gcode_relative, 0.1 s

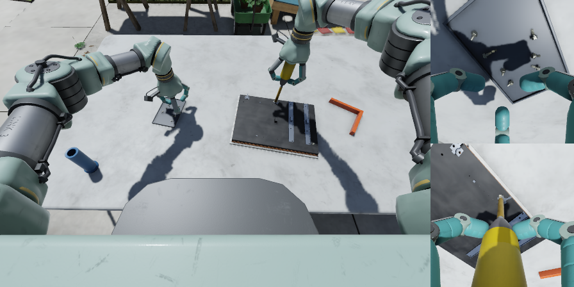R 651 -255 901, -1 -1 -100, 12 -99 1, 28, tips 0 -25 132, 18 10 132, -18 10 132. L 628 155 793, 7 -8 -99, 28 96 -6, 43, tips 0 30 133, 26 -15 133, -26 -15 133. Base. Head 0 59. Camera 97 -1 1368, 52 0 -86, 0 -100 0

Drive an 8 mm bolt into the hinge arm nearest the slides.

T1 G91 G1 X-0.7 Y-0.3 Z0.1 A0.0 B0.0 C0.0 S13.0
T2 G91 G1 X0.0 Y0.0 Z0.0 A0.0 B0.0 C0.0 S43.7
